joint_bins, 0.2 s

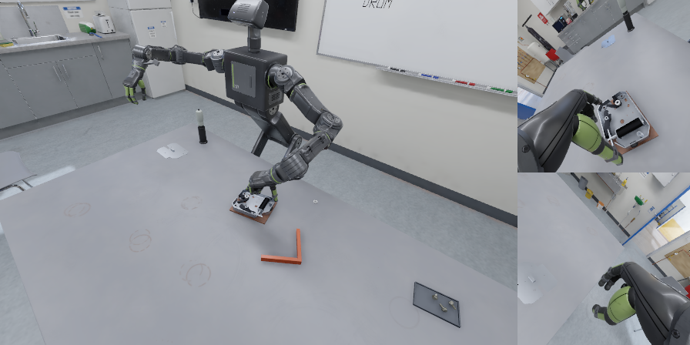R joints 69 81 -55 109 83 -68 13, 467 -378 243, 0 0 -100, 97 25 0, 37, tips 15 21 124, 24 73 125, 6 73 125, -10 40 66, -21 39 59. L joints 45 66 -40 69 111 -86 -79, 451 429 102, -3 -6 -100, -27 96 -5, 71, tips 15 12 123, 16 -104 124, 6 -44 75, -10 -40 66, -21 -39 59. Torso joints 383. Base. Camera 945 834 714, -59 -50 -63, -66 75 2

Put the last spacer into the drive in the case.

128 128 128 128 128 128 128 97 128 128 128 128 128 128 128 128 128 128 128 128 128 128 128 128 130 129 130 129 127 129 154 128 118 129 127 136 129 128 128 128 128 128 128 128 128 128 128 128 128 128
